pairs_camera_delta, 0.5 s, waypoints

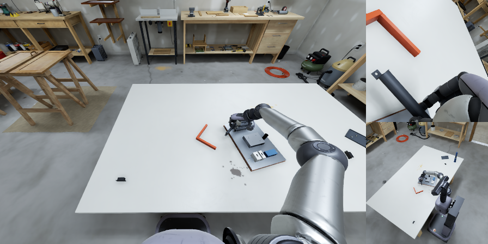R 299 28 754, 4 68 73, -71 -49 50, 3, tips 13 28 105, 13 50 106, 5 37 56, -8 35 50. Base. Head 0 50. Camera 1424, 0 -65 -76

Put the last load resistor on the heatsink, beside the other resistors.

position x=+66 y=+1 z=-2 rotation rx=+3.9 ry=+10.8 rz=+15.7 grip=-3 thumb thumb_x=+1 thumb_y=+7 thumb_z=-2 index index_x=+1 index_y=-7 index_z=-2 middle middle_x=+0 middle_y=+0 middle_z=+1 ring ring_x=+0 ring_y=+0 ring_z=+0 | base forward=+0 left=+0 turn_left=+0.0
